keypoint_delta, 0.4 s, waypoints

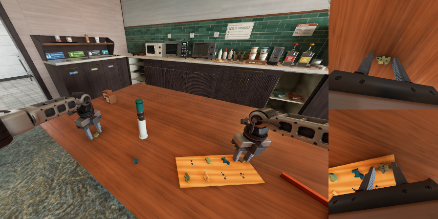R 329 427 316, -1 100 0, 100 1 5, 42. L -381 433 475, 0 100 0, 31 0 95, 49. Base. Head 22 31. Camera 447, 0 51 86, 100 0 0

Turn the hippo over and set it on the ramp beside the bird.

R500500500 L501504500501499499500499500 B500500500
